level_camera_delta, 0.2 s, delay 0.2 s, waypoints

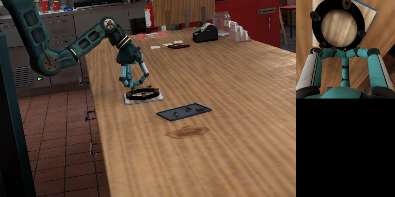R -101 400 1634, -1 100 -2, -100 -1 9, 4, tips 0 -10 135, 9 5 136, -9 5 136. Base. Camera 1194, -3 27 96, 99 11 0

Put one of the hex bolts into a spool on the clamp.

R500502500500500500501t500499501i500500500m500500500 B500500500
